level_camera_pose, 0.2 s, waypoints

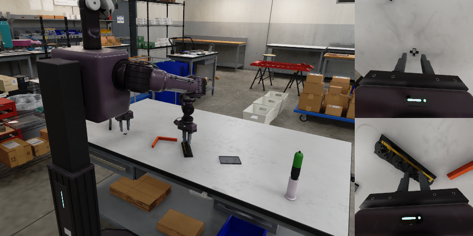R 70 675 1403, 1 100 -1, -74 2 67, 24. L -337 680 1589, 0 100 0, 84 0 54, 36. Base. Camera 719, 1 35 94, 100 -2 0
R518669601501600499426502567024 L416670647500600500584500554036 B500500500

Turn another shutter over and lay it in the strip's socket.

R518670601500600500426500567012
